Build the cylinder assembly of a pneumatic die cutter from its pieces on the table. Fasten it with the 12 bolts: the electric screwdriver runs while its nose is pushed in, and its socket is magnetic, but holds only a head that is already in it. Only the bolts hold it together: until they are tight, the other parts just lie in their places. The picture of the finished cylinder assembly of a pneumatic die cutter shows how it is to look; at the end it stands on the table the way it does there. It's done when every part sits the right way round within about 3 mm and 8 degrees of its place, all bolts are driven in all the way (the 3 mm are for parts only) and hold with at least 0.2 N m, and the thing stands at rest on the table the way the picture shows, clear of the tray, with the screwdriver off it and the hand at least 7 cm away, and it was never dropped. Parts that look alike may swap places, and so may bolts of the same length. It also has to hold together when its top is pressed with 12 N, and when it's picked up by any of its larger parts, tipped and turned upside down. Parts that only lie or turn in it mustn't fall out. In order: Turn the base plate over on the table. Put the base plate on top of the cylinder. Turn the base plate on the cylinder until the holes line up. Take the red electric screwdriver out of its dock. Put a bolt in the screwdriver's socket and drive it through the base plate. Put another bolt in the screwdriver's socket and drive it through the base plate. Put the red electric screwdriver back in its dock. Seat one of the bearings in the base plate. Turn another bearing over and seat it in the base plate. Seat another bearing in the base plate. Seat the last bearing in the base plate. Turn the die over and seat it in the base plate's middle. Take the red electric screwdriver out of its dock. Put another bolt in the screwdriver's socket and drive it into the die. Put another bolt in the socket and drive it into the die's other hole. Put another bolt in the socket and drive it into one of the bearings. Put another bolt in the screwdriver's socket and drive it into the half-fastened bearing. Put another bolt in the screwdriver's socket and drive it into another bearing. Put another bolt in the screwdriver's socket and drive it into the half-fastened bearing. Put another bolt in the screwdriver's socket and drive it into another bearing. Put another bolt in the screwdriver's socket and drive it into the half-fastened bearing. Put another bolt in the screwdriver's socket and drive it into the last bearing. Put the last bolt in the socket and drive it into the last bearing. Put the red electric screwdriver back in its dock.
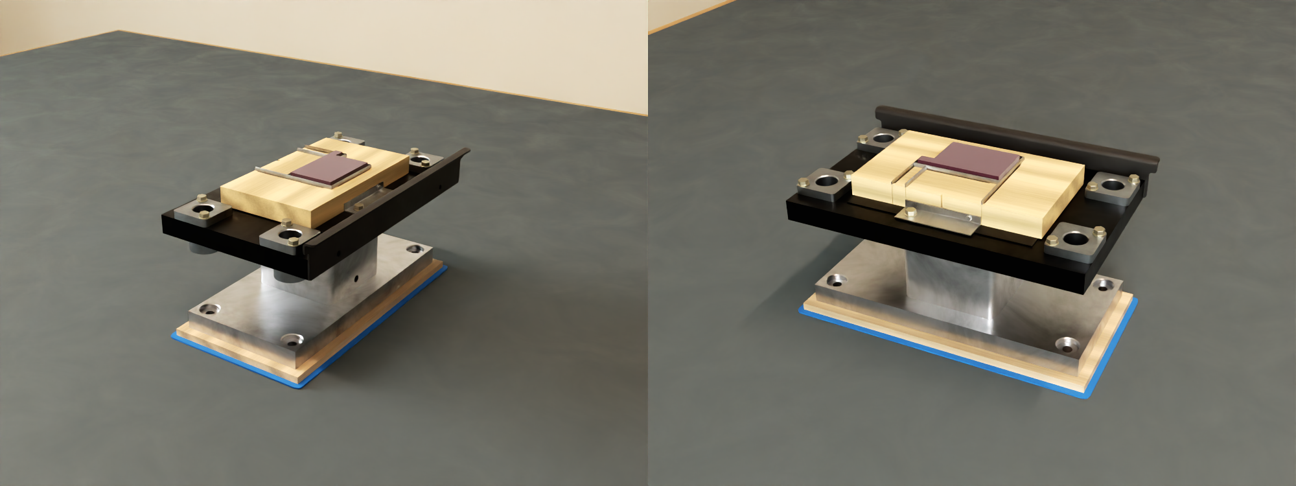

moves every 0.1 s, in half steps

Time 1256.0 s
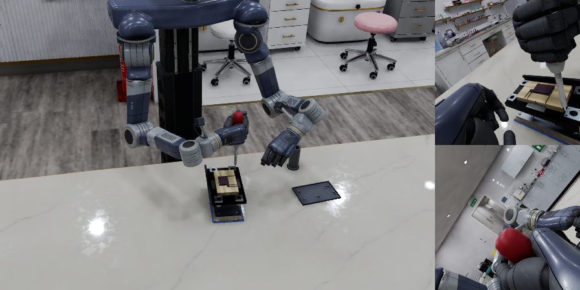C535 R525718613529489595595492470000t535563603i520535571m506536568r491532563l478531560e434748627 L546751590462592492553529580005t518468606i518438608m507456574r490459566l479461560e562744680

R499502501 L494488523472524466500
L496490518477520472500e494502514
L496494516483514480500
L497496508490508487500
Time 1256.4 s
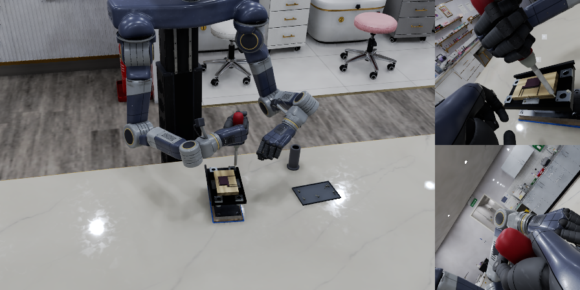C535 R525718613528489595595492471000t535563603i520535571m506536568r491532563l478531560e434748627 L546750593478596480568529567005t518468606i518438608m507456574r490459566l479461560e560744683

hold
L499498501
R499498501497502500500
hold
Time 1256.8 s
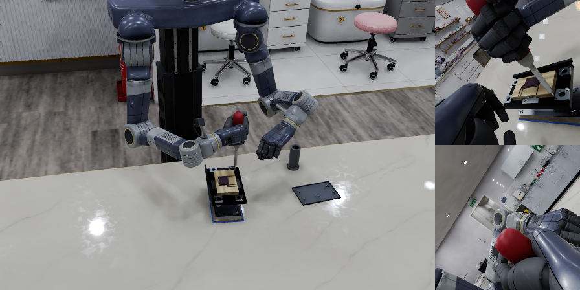C535 R525718613529489595595492470000t535563603i520535571m506536568r491532563l478531560e434748627 L546749593480596480569529567005t518468606i518438608m507456574r490459566l479461560e559744683

hold
Rl500511488
hold
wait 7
Rm499509488
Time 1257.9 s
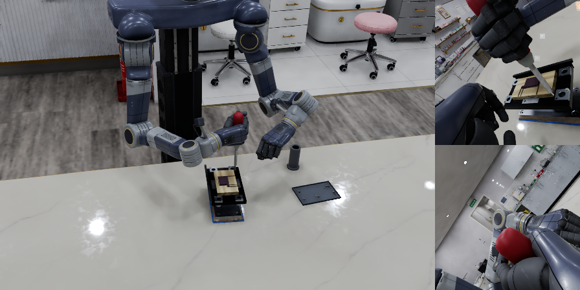C535 R525718613529489595595492470000t535563603i520535571m505536568r490532563l478531560e434748627 L546749593479596480569529567005t518468606i518438608m507456574r490459566l479461560e559744683

Rr498511491
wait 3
Rm500509489
hold
hold
Rm501509488r499512492
hold
hold
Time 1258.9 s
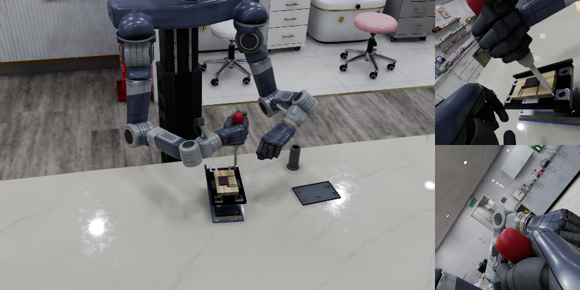C535 R525718613529489595595492470000t535563603i520535571m506536568r491532563l478531560e434748627 L546749593479596480569529567005t518468606i518438608m507456574r490459566l479461560e559744683

hold
hold
hold
Rr499511491
hold
hold
hold
hold
hold
Rr499512492
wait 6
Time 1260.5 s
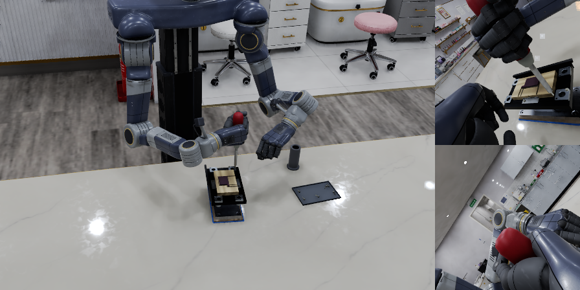C535 R525718613529489595595492470000t535563603i520535571m506536568r491532563l478531560e434748627 L546749593479596480569529567005t518468606i518438608m507456574r490459566l479461560e559744683

hold
hold
Rm500509488
hold
hold
hold
Rl500510488
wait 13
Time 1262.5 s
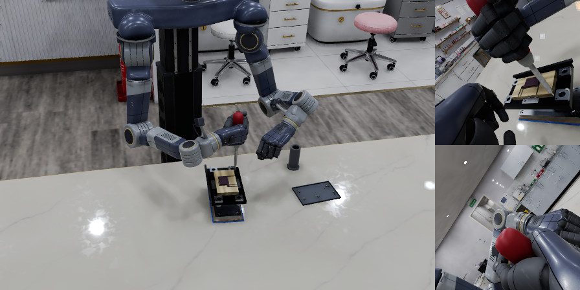C535 R525718613529489595595492470000t535563603i520535571m505536568r491532563l478531560e434748627 L546749593479596480569529567005t518468606i518438608m507456574r490459566l479461560e559744683

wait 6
Ri501510483r499511491
hold
hold
hold
Ri502510484
R500500503
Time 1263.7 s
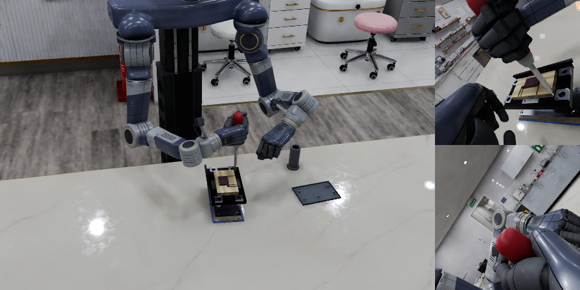C535 R525718613529489595595492470000t535563603i519535571m505536568r491532563l478531560e434748627 L546749593479596480569529567005t518468606i518438608m507456574r490459566l479461560e559744683

R500504506i503510484
R500506506
R500504506
R499502504m499509489
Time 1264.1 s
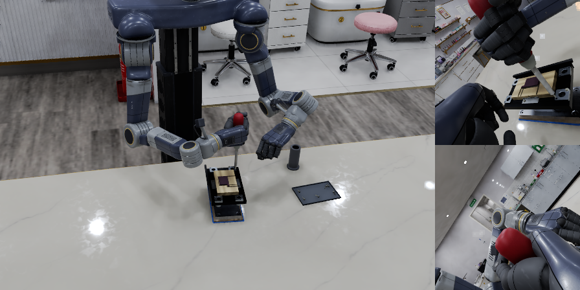C535 R526719614529489595595492470000t535563603i520535571m505536568r491532563l478531560e434748628 L546749593479596480569529567005t518468606i518438608m507456574r490459566l479461560e559744683

Rr499512492
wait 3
R499498501m500509489
hold
hold
Rm501509488
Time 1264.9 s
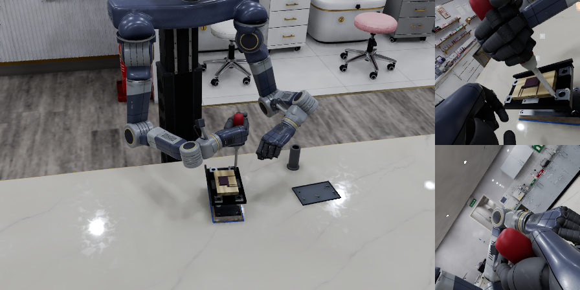C535 R526719614529489595595492470000t535563603i520535571m505536568r491532563l478531560e434748628 L546749593479596480569529567005t518468606i518438608m507456574r490459566l479461560e559744683

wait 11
Rr498511492
hold
hold
hold
Rm500509488
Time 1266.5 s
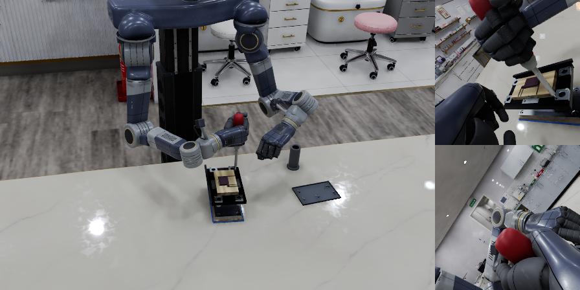C535 R526719614529489595595492470000t535563603i520535571m506536568r490532563l478531560e434748628 L546749593479596480569529567005t518468606i518438608m507456574r490459566l479461560e559744683

hold
hold
hold
hold
Rr499512492
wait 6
Rr499511491
hold
hold
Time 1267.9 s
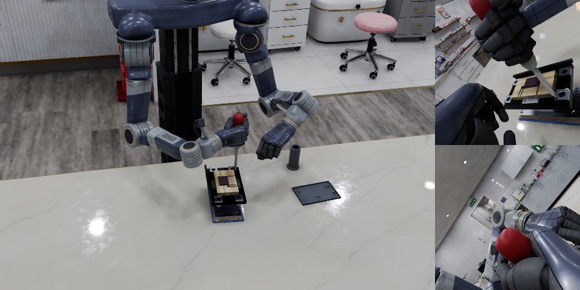C535 R526719614529489595595492470000t535563603i520535571m505536568r491532563l478531560e434748628 L546749593479596480569529567005t518468606i518438608m507456574r490459566l479461560e559744683

hold
hold
hold
hold
hold
Rl500511488
hold
Rr499512492
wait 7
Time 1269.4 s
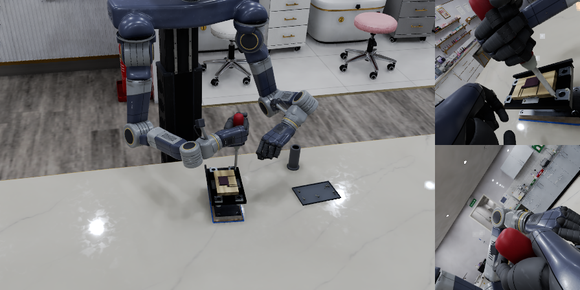C535 R526719614529489595595492470000t535563603i520535571m505536568r491532563l478531560e434748628 L546749593479596480569529567005t518468606i518438608m507456574r490459566l479461560e559744683

Ri501510484
hold
hold
Ri502510484
Rm499509489
hold
hold
hold
Ri503510484
Rm500509488
Rl499510488
hold
Rm501509489
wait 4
R499500501
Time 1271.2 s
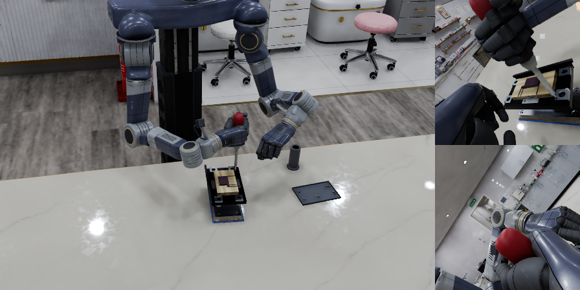C535 R526719614529489595595492470000t535562603i520535571m506536568r491532563l478531560e434748628 L546749593479596480569529567005t518468606i518438608m507456574r490459566l479461560e559744683

R499502501
R497502503i502510484m500509488
R497502503
R499502501
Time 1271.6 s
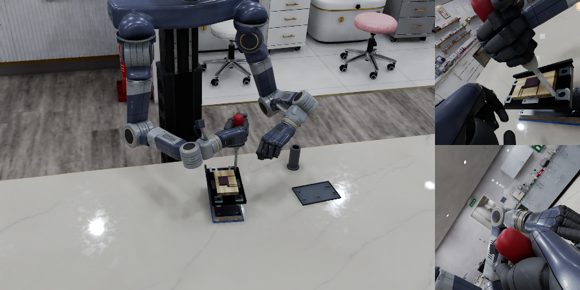C535 R526720614529489595595492470000t535563603i520535571m506536568r491532563l478531560e434748628 L546749593479596480569529567005t518468606i518438608m507456574r490459566l479461560e559744683

R499502501l500511488
R501502501
hold
hold
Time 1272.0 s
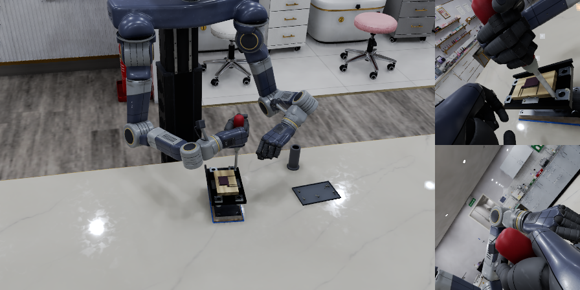C535 R526721614529490595595492470000t535563603i520536571m506536568r491532563l478531560e434748628 L546749593479596480569529567005t518468606i518438608m507456574r490459566l479461560e559744683

R499498504
R496496507
R494496506
R493498501
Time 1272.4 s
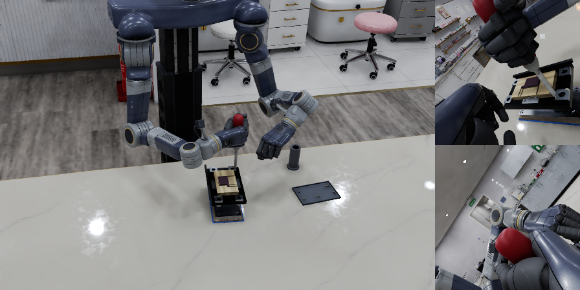C535 R525721614529490595595492470000t535563603i520535571m506536568r491532563l478531560e434748629 L546749593479596480569529567005t518468606i518438608m507456574r490459566l479461560e559744683

R494500500
R496500499
R500500497
R501498499
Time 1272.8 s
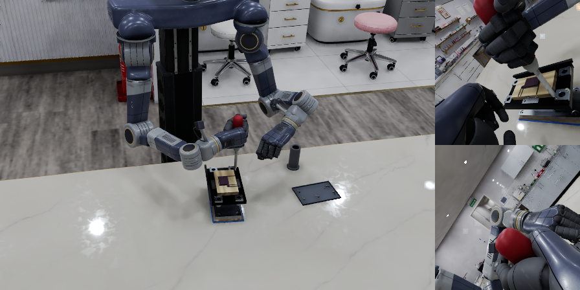C535 R525721613529489595595491470000t535563603i520535571m506536568r491532563l478531560e434748628 L546749593479596480569529567005t518468606i518438608m507456574r490459566l479461560e559744683

R503498503
R501498504
R500498506r499511491
R497498506
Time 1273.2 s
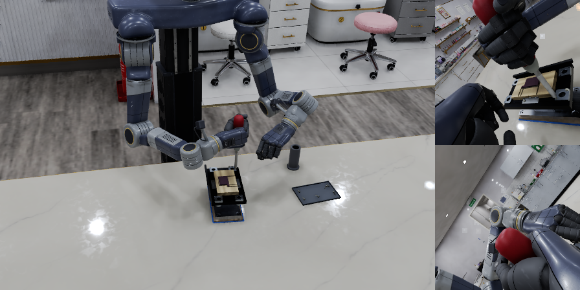C535 R526721614529489595595492470000t535563603i520535571m506536568r491532563l478531560e434748628 L546749593479596480569529567005t518468606i518438608m507456574r490459566l479461560e559744683

R494498506
hold
R496498501i501510484
R497498500
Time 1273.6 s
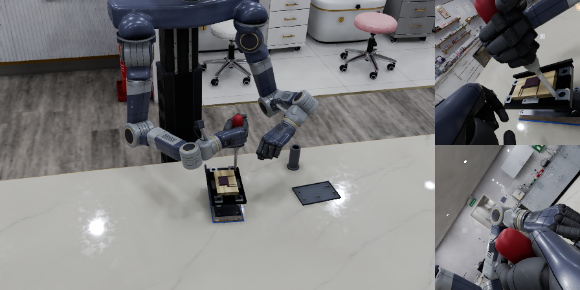C535 R525721614529490595595491470000t535563603i519535571m505536568r491532563l478531560e434748629 L546749593479596480569529567005t518468606i518438608m507456574r490459566l479461560e559744683

R499498499
hold
R499500501i502510484
hold
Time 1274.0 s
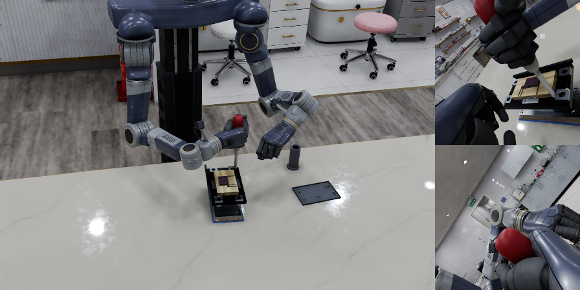C535 R525721614529489595595491470000t535563603i519535571m506536568r491532563l478531560e434748629 L546749593479596480569529567005t518468606i518438608m507456574r490459566l479461560e559744683

hold
Ri503510484
Rr498512492
hold
Rl500511489
hold
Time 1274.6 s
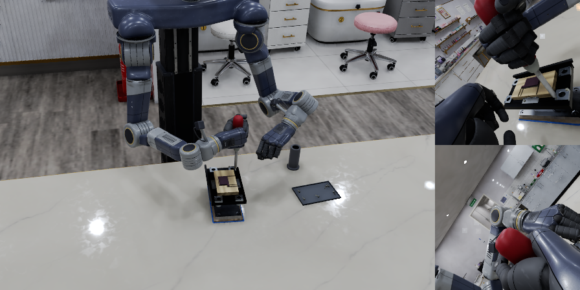C535 R525721614529489595595491470000t535563603i520536571m505536568r490532563l478531560e434748629 L546749593479596480569529567005t518468606i518438608m507456574r490459566l479461560e559744683

hold
hold
Rr499511492
hold
hold
hold
hold
Rl499510488
hold
hold
hold
hold
hold
hold
Rr500511491
Ri502510483
hold
hold
hold
Rl500511488
Rr499512492
hold
hold
hold
Rr498511492
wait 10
Ri501510484
hold
Rm499509488r499511491
hold
Rm500509488
Ri502510484
hold
Ri503510484
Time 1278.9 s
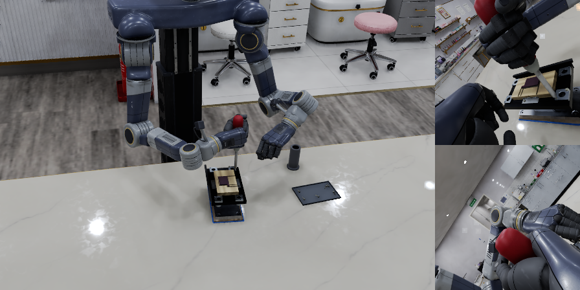C535 R525721614529489595595491470000t535563603i520535571m505536568r491532563l478531560e434748629 L546749593479596480569529567005t518468606i518438608m507456574r490459566l479461560e559744683

hold
hold
Rl500510488
Rr500512492
hold
hold
hold
hold
hold
Rr498511492
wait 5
Rm501509488
hold
hold
hold
Rm500509488
hold
hold
R499502504
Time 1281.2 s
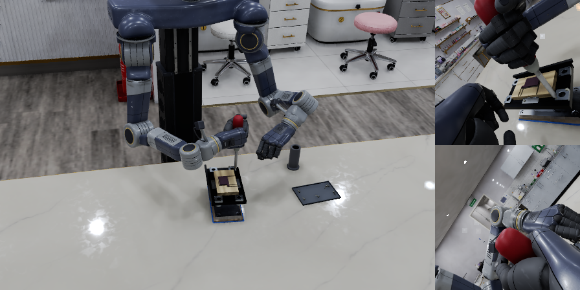C535 R525721614529489595595491470000t535563603i520535571m506536568r491532563l478531560e434748629 L546749593479596480569529567005t518468606i518438608m507456574r490459566l479461560e559744683

hold
R499502501
hold
R499500501501500501500
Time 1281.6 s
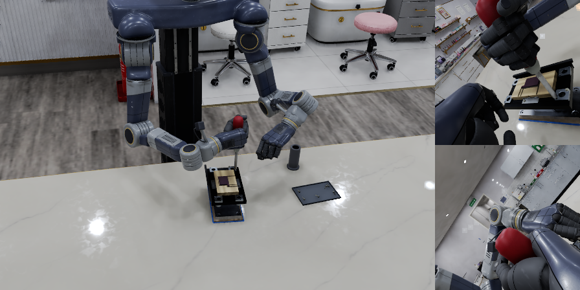C535 R525722614529490595595491470000t535563603i520535571m506536568r491532563l478531560e434748629 L546749593479596480569529567005t518468606i518438608m507456574r490459566l479461560e559744683

R500498503
hold
R499500504
R497500506
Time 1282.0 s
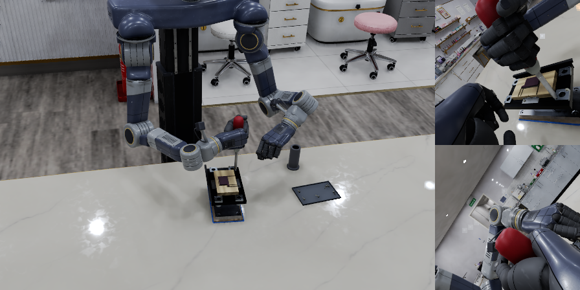C535 R526722614529489595595492470000t535563603i520536571m506536568r491532563l478531560e434748629 L546749593479596480569529567005t518468606i518438608m507456574r490459566l479461560e559744683

R496500504r499512492
Ri502510483
hold
hold
R499500501
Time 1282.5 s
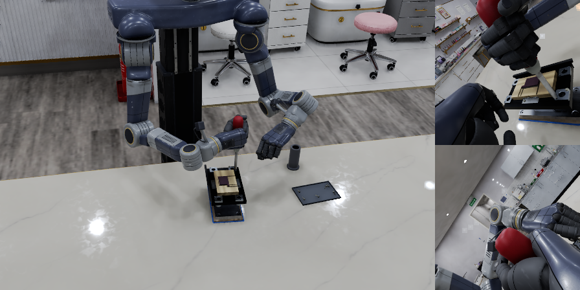C535 R525722614529490595595491470000t535563603i520535571m506536568r491533563l478531560e434748629 L546749593479596480569529567005t518468606i518438608m507456574r490459566l479461560e559744683

R500500503m500509488l499510488
hold
Rr499511491
R499500504
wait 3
Rl500511488
hold
R500500503
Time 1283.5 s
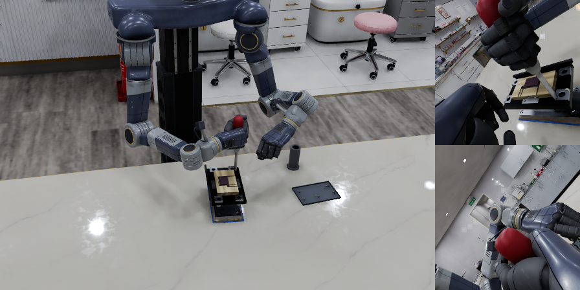C535 R526722614529490595595492470000t535563603i520535571m505536568r491532563l478531560e434748629 L546749593479596480569529567005t518468606i518438608m507456574r490459566l479461560e559744683

hold
hold
Rr499512492
hold
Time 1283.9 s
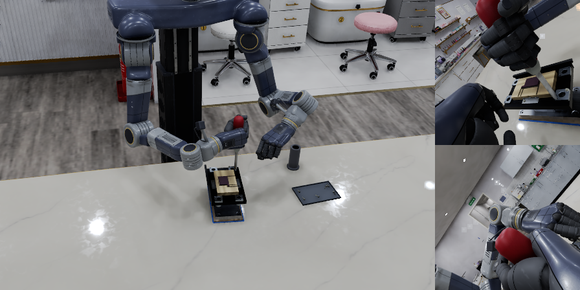C535 R526722614529491595595492470000t535563603i520535571m505536568r491532563l478531560e434748629 L546749593479596480569529567005t518468606i518438608m507456574r490459566l479461560e559744683

hold
Ri501510483
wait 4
Ri502510483
hold
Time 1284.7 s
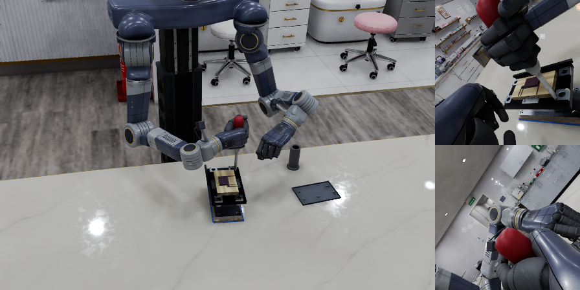C535 R526722614529491595595492470000t535563603i519535571m505536568r491532563l478531560e434748629 L546749593479596480569529567005t518468606i518438608m507456574r490459566l479461560e559744683

Ri503510484
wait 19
Rr498511492
hold
hold
hold
hold
hold
hold
hold
hold
hold
Rr499511491
hold
hold
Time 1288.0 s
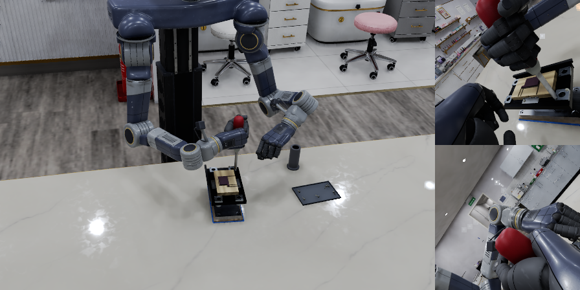C535 R526722614529491595595492470000t535563603i520535571m505536568r491532563l478531560e434748629 L546749593479596480569529567005t518468606i518438608m507456574r490459566l479461560e559744683

Ri502510483
hold
Rr499512492
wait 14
Rl500511489
hold
hold
R497504503
R499508504
R499508504
